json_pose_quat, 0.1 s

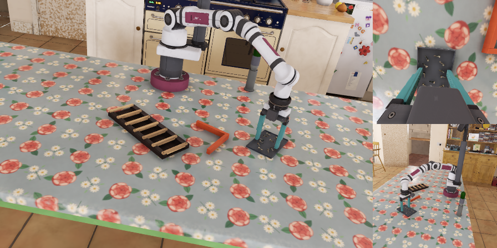R 373 410 22, -1 -1 -100, -49 -87 1, 63. Camera 1395 191 644, -86 -6 -51, -13 98 12
{"arm": {"position": [0.373, 0.410, 0.022], "rotation": [0.005, 0.968, -0.251, -0.003], "gripper": 0.063}}

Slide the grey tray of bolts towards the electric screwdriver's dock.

{"arm": {"position": [0.374, 0.410, 0.017], "rotation": [0.004, 0.968, -0.251, -0.002]}}
